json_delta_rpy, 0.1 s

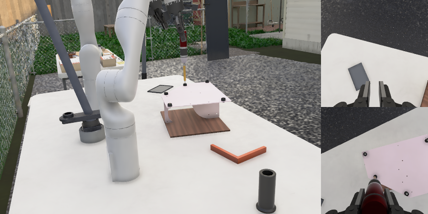R 448 109 355, 21 -8 -97, -44 -90 -2, 32. L 479 450 381, 41 11 -91, 27 -96 0, 14. Camera -79 -1207 510, 28 91 -32, 95 -31 -6

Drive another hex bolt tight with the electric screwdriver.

{"right": {"position": {"x": 0.1, "y": -0.2, "z": -0.7}, "grip": 0.26}, "left": {"position": {"x": 0.0, "y": -0.1, "z": 0.0}}}
